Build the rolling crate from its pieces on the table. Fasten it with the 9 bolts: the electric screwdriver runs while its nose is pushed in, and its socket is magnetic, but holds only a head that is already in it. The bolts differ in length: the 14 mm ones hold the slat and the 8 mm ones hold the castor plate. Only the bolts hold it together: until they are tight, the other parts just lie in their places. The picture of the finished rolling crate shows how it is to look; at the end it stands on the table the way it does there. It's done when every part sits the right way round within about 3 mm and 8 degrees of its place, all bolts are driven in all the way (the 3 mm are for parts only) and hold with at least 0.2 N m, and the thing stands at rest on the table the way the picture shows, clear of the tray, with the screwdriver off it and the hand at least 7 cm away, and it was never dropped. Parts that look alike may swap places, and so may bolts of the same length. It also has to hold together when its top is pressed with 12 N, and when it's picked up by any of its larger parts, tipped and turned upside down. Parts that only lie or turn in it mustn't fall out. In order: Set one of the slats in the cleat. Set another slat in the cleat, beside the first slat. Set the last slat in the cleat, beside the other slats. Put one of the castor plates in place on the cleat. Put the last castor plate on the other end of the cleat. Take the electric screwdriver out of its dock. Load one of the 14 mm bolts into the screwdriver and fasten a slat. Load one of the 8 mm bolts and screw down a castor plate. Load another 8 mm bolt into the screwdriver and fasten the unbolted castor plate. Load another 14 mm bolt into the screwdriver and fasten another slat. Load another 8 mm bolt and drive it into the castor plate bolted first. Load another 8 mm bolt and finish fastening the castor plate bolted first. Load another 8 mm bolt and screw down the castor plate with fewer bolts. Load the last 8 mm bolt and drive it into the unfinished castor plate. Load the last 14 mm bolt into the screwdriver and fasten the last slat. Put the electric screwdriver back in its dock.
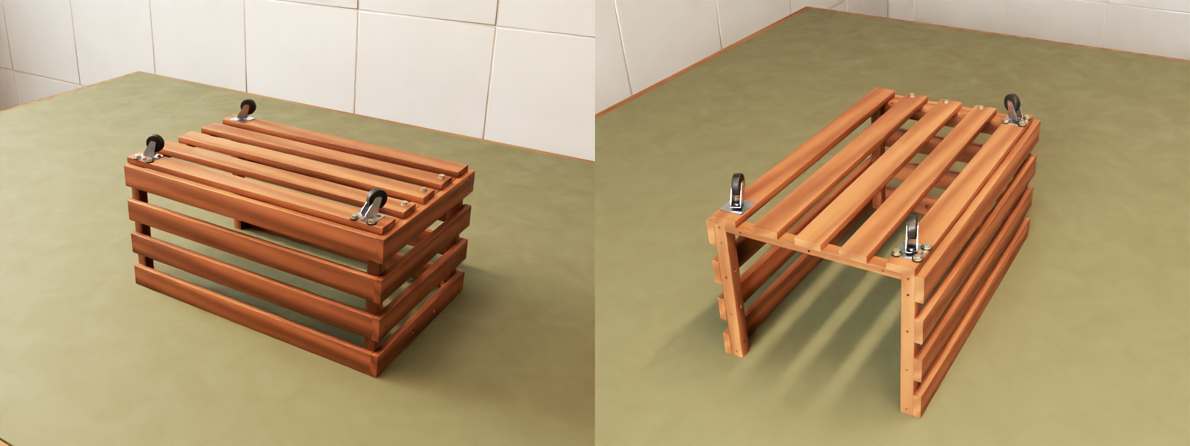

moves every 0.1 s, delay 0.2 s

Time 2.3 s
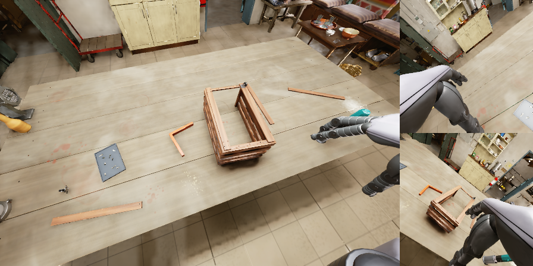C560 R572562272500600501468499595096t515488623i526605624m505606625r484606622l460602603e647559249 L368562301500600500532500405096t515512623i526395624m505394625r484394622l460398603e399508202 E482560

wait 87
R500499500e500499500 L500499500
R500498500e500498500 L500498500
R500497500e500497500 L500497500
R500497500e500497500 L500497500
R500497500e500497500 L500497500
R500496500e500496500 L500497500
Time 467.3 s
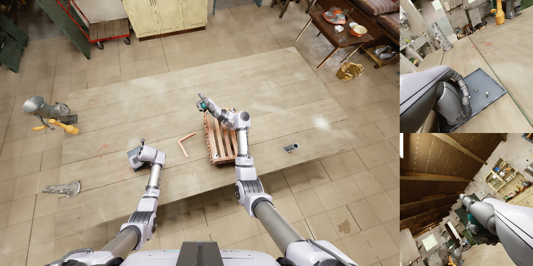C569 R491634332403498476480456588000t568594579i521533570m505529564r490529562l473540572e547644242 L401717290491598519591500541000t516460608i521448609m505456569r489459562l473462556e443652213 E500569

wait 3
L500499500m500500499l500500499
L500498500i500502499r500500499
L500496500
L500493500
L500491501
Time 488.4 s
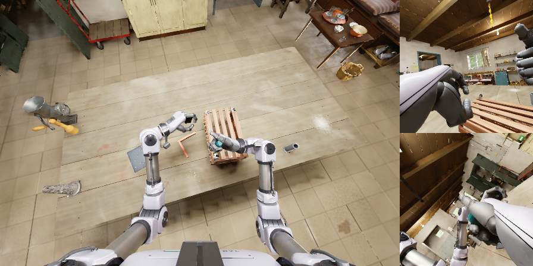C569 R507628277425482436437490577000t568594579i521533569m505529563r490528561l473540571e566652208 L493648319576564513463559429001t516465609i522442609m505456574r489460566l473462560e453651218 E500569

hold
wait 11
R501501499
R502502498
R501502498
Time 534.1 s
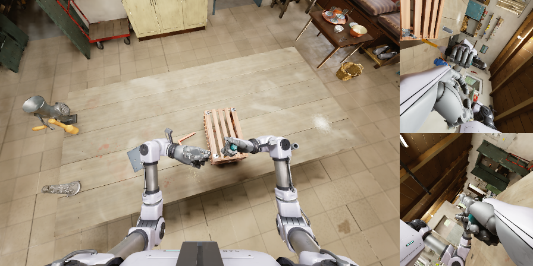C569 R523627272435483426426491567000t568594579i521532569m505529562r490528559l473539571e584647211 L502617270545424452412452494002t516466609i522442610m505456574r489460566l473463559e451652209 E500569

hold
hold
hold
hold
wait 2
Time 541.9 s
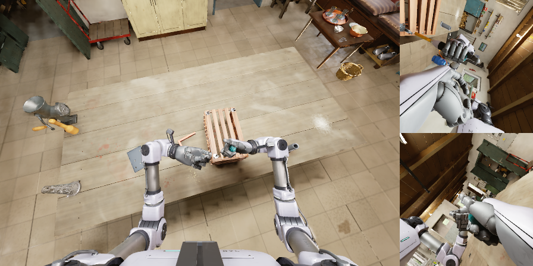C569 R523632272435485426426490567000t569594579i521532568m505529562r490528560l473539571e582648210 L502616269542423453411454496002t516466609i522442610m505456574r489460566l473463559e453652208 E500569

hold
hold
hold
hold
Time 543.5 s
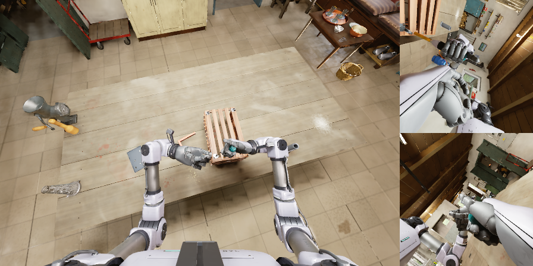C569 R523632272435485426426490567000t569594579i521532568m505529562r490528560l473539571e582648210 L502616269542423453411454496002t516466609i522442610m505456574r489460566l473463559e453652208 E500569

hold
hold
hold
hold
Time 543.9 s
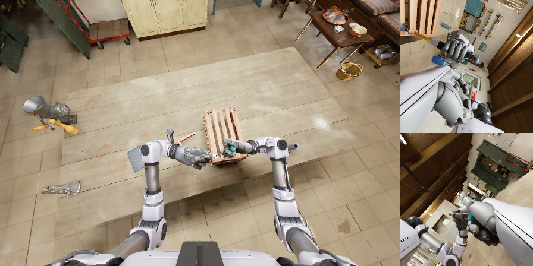C569 R523632272435485426426490567000t569594579i521532568m505529562r490528560l473539571e582648210 L502616269542423453411454496002t516466609i522442610m505456574r489460566l473463559e453652208 E500569

hold
hold
hold
hold
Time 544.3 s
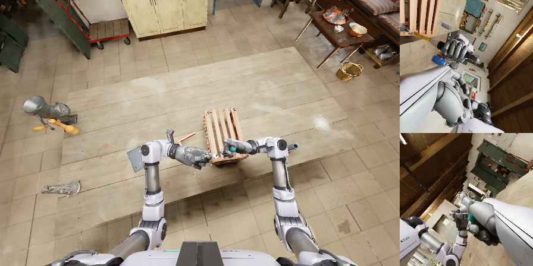C569 R523633272435484426426491567000t569594579i521532568m505529562r490528560l473539571e582648210 L502616269542423453411454496002t516466609i522442610m505456574r489460566l473463559e453652208 E500569

hold
hold
hold
hold
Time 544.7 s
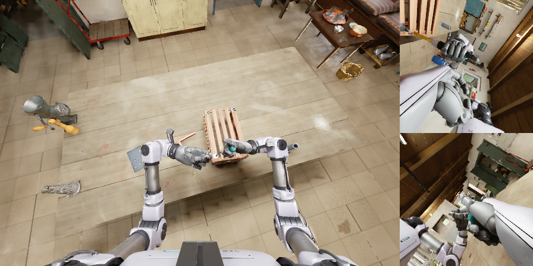C569 R523633272435484426426491567000t569594579i521532568m505529562r490528560l473539571e582648210 L502616269542423453411454496002t516466609i522442610m505456574r489460566l473463559e453652208 E500569

hold
hold
hold
hold
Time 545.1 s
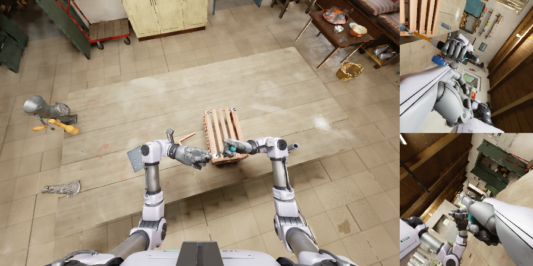C569 R523633272435484426426491567000t569594579i521532568m505529562r490528560l473539571e582648210 L502616269542423453411454496002t516466609i522442610m505456574r489460566l473463559e453652208 E500569

hold
hold
hold
hold
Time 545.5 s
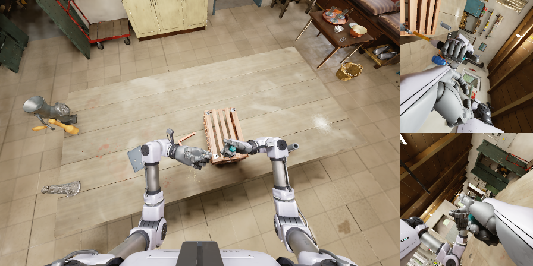C569 R523633272435484426426491567000t569594579i521532568m505529562r490528560l473539571e582648210 L502616269542423453411454496002t516466609i522442610m505456574r489460566l473463559e453652208 E500569

hold
hold
hold
hold
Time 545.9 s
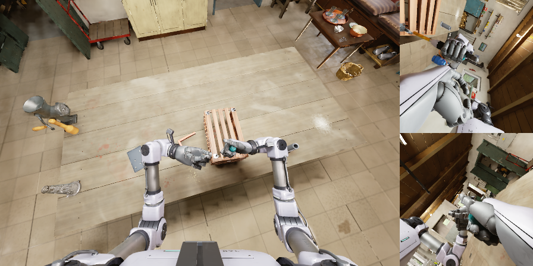C569 R523633272435484426426491567000t569594579i521532568m505529562r490528560l473539571e582648210 L502616269542423453411454496002t516466609i522442610m505456574r489460566l473463559e453652208 E500569

hold
hold
hold
Rr500502495
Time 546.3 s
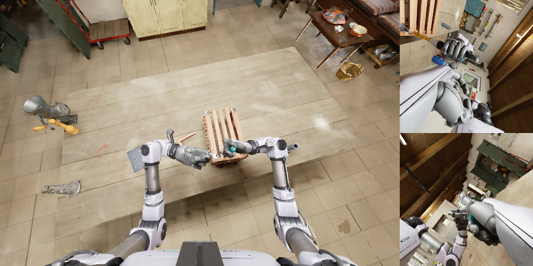C569 R523633272435484426426491567000t569594579i521532568m505529561r490528559l473539571e582648210 L502616269542423453411454496002t516466609i522442610m505456574r489460566l473463559e453652208 E500569

hold
hold
hold
hold
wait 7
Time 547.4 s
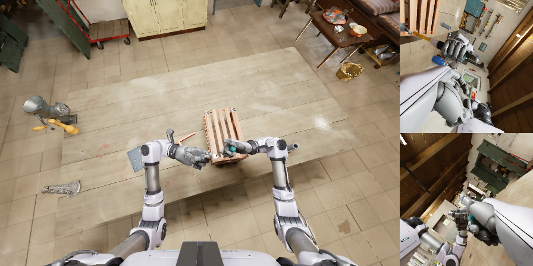C569 R523633272435484426426491567000t569594579i521532568m505529561r490528559l473539571e582648210 L502616269542423453411454496002t516466609i522442610m505456574r489460566l473463559e453652208 E500569

R501501501
R500498500
R500498500
hold
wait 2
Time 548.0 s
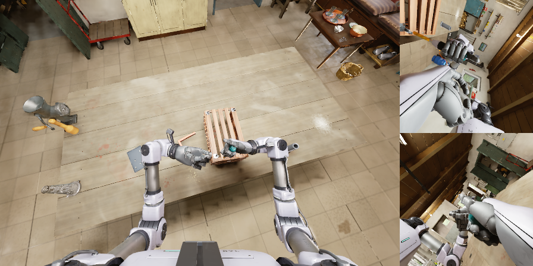C569 R523632272435484426426491567000t569594579i521532568m505529561r490528559l473539571e582648210 L502616269542423453411454496002t516466609i522442610m505456574r489460566l473463559e453652208 E500569

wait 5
R501499504498500500500
R501498508495500501500
R501498513492500501500
R501499517490500501500
R501499519489500501500
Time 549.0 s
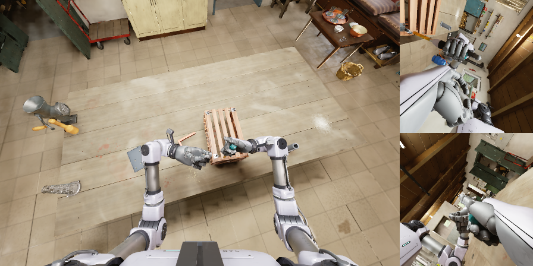C569 R523631274435480427426493567000t569594579i521532568m505529561r490528559l473539571e582647211 L502616269542423453411454496002t516466609i522442610m505456574r489460566l473463559e453652208 E500569

R502500519488500501500
R502501519488500501500
R501501519488500501500
R501501518488500501500
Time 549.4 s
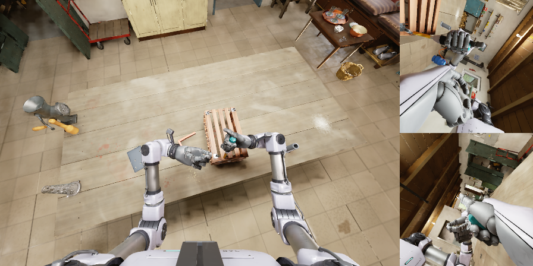C569 R524630282436467431426504567000t569594579i521532568m505529561r490528559l473539571e581648216 L502616269542423453411454496002t516466609i522442610m505456574r489460566l473463559e453652208 E500569

R502501517489501501500
R501500512492501501500
R500498505
R500496502499500500500
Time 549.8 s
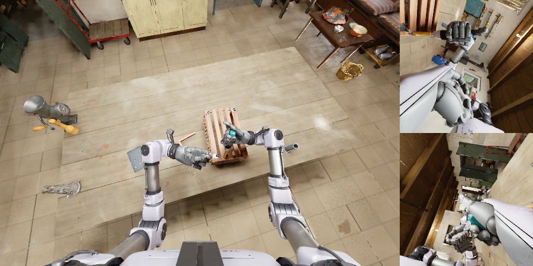C569 R525630290436455438426514566000t569594579i521532568m505529561r490528559l473539571e579647221 L502616269542423453411454496002t516466609i522442610m505456574r489460566l473463559e453652208 E500569

R500495501
R500494502
R500493503
R500494503
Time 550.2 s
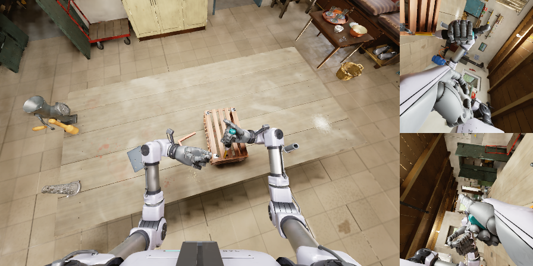C569 R525629291436454439426514566000t569594579i521532568m505529561r490528559l473539571e579647222 L502616269542423453411454496002t516466609i522442610m505456574r489460566l473463559e453652208 E500569

hold
hold
hold
hold
hold
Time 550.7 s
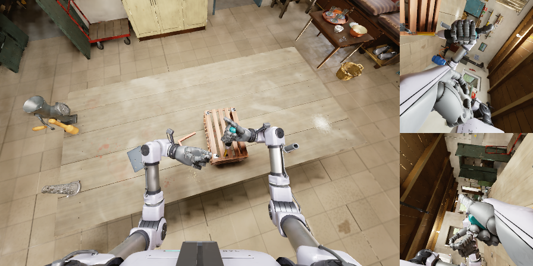C569 R525627292436454439426514566000t569594579i521532568m505529561r490528559l473539571e579647223 L502616269542423453412454496002t516466609i522442610m505456574r489460566l473463559e453652208 E500569

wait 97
R500497501 L498502501501499500500t500499500i500501500
R500494501 L494506502504497501500
R500487501 L487512504509495501500
R499479501 L480519507514492502500
R499473502 L474523509518489503500
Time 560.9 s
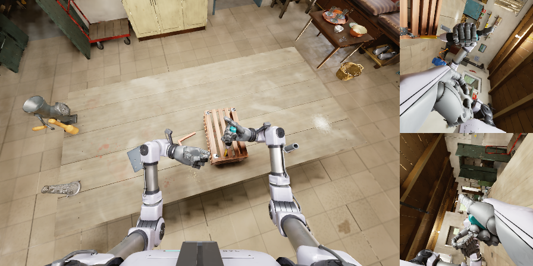C569 R525626292436454439426514566000t569594579i521532568m505529561r490528559l473539571e579647223 L500618270544425451412453492001t516465609i522442610m505456574r489460566l473463559e451652208 E500569

R500470501 L469526509522488504500
R500473501 L467529509525489505500
R500479500 L467532508526490506500
R500487500 L465534507526491507500
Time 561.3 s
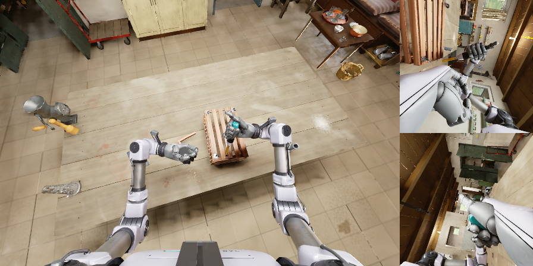C569 R524614293436454439426514566000t569594579i521532568m505529561r490528559l473539571e582646224 L489629273556444439418456465000t516465609i522442610m505456574r489460566l473463559e435652210 E500569

L464534506526492508500
R500499500 L463534506527494508500
L464533507526496509500
L464533507526497510500
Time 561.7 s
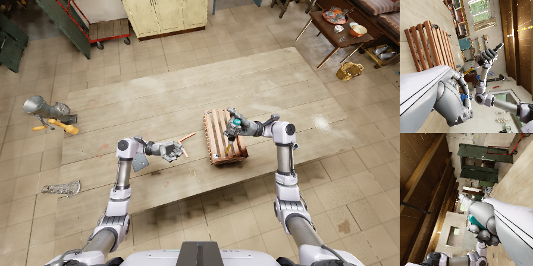C569 R525610293436454439426514566000t569594579i521532568m505529561r490528559l473539571e584645225 L474645276569476431428467439000t516465609i522442610m505456574r489460566l473463559e418649212 E500569

L464533506525499510500
L464533506525501510500
L464533506524502510500
L463532506524503511500
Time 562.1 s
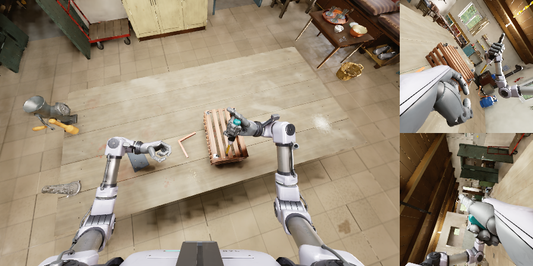C569 R525610293436454439426514566000t569594579i521532568m505529561r490528559l473539571e584645225 L459660279571513431433483428000t516465609i522442610m505456574r489460566l473463559e406644213 E500569

L463530504523504511500
L462530503523505512500
L463529503522506512500
L462529504521507513500
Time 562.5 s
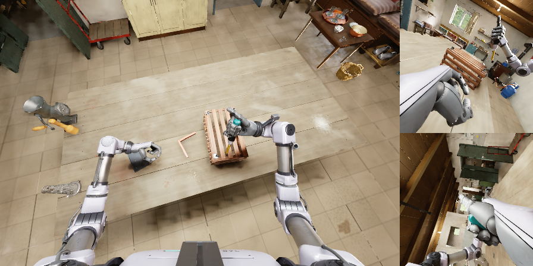C569 R525610293436454439426514566000t569594579i521532568m505529561r490528559l473539571e584645225 L442675281564546438431498427000t516465609i522442610m505456574r489460566l473463559e400640215 E500569

L462528505520508513500
L462527505519510513500
L460528504519511513500
L461528503518512513500
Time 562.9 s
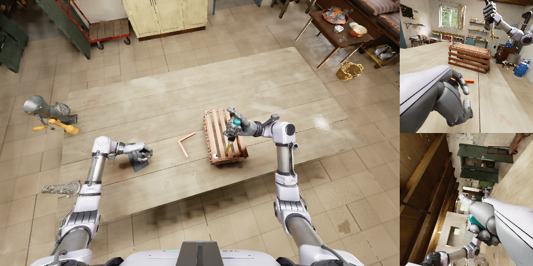C569 R525610293436454439426514566000t569594579i521532568m505529561r490528559l473539571e584645225 L425689284547574451423506436000t516465609i522442610m505456574r489460566l473463559e395638216 E500569

L461527502518513514500
L463526503517513514500
L464524504515512512500
L470521506511511510500
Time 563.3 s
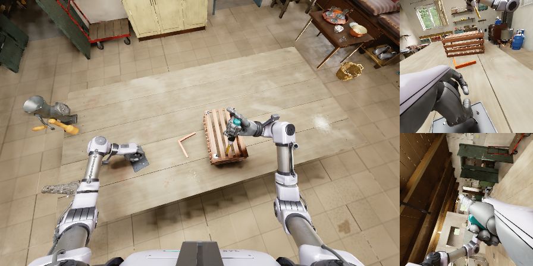C569 R525610293436454439426514566000t569594579i521532568m505529561r490528559l473539571e584645225 L407701286524591467412506453000t516465609i522442610m505456574r489460566l473463559e394636219 E500569

L478516508508508508500
L487512508505505505500
L494507505
L499503504
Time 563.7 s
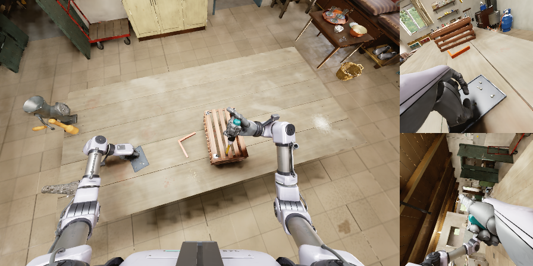C569 R525610293436454439426514566000t569594579i521532568m505529561r490528559l473539571e584645225 L395710289508598479406500466000t516465609i522442610m505456574r489460566l473463559e395636223 E500569

hold
hold
hold
L500500500
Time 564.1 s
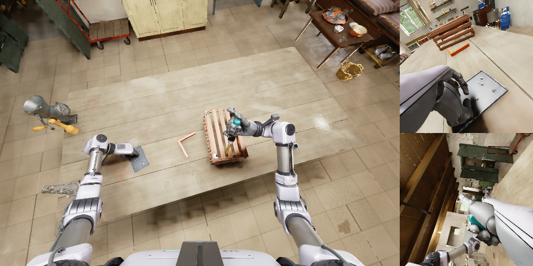C569 R525610293436454439426514566000t569594579i521532568m505529561r490528559l473539571e584645225 L394711290507598480406500467000t516465609i522442610m505456574r489460566l473463559e396636226 E500569

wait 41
L501502498500502500500
L502504497500504500500
L502505497500504500500
L502505497501503500500
L501504496500503500500
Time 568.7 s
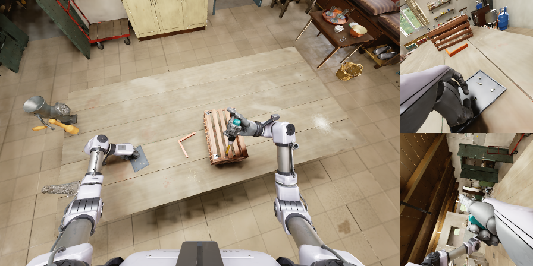C569 R525610293436454439426514566000t569594579i521532568m505529561r490528559l473539571e584645225 L394712289506598480405500469000t516465609i522442610m505456574r489460566l473463559e397636227 E500569

L501504496500504500500
L501504498500503500500
L501505498500502500500
L501506499
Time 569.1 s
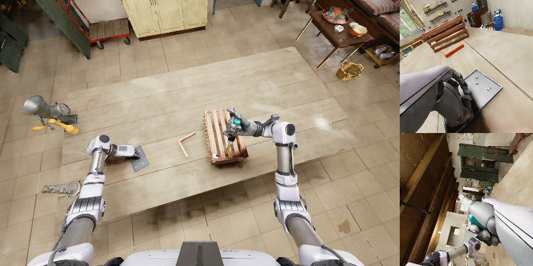C569 R525610293436454439426514566000t569594579i521532568m505529561r490528559l473539571e584645225 L395714288505598480403500474000t516465609i522442610m505456574r489460566l473463559e398637227 E500569

L500505500500501500500
L500504500
hold
hold
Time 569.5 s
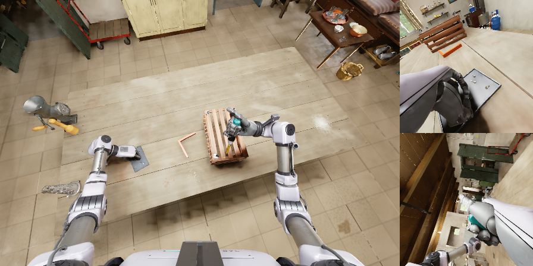C569 R525610293436454439426514566000t569594579i521532568m505529561r490528559l473539571e584645225 L395716287505598480403500477000t516465609i522442610m505456574r489460566l473463559e399637229 E500569

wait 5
L500501501
L500502501
L500502500
hold
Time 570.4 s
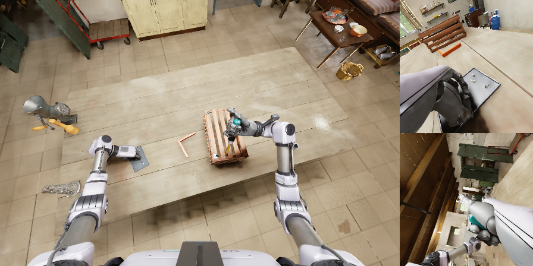C569 R525610293436454439426514566000t569594579i521532568m505529561r490528559l473539571e584645225 L395717287505598480403500477000t516465609i522442610m505456574r489460566l473463559e400637229 E500569

Lt499501500
Lt499500500i500502500
Lt499496500i499505500
hold
Li500505500
L501501500t500497501i500504500
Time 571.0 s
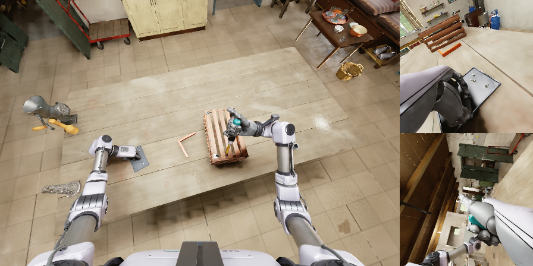C569 R525610293436454439426514566000t569594579i521532568m505529561r490528559l473539571e584645225 L395717288505598480403500477000t516464608i522445610m505456574r489460566l473463559e400637230 E500569

Lt500497501
Lt500501500i500501499
Lt501500499i500502498m500500498r500500498l500499499
L501501500m500500497r500500497l500500498
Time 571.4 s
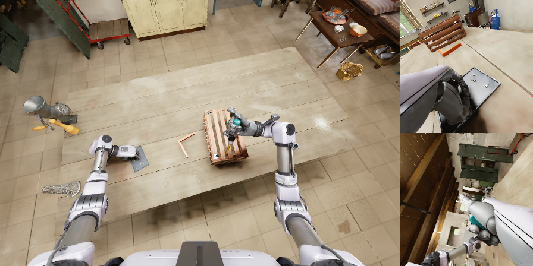C569 R525610293436454439426514566000t569594579i521532568m505529561r490528559l473539571e584645225 L395717288505598480403500477000t515460608i521449610m505456574r489460566l473463559e400637230 E500569

Lm500500497l500500498
Lt500498500m500500497r500499498l500500498
Lr500499498
Lm500500498l500499498
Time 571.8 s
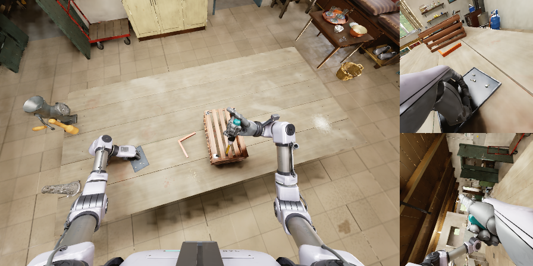C569 R525610293436454439426514566000t569594579i521532568m505529561r490528559l473539571e584645225 L395717288505598480403500477000t516461608i521449609m505456572r489460563l473463558e400637230 E500569

hold
hold
hold
hold
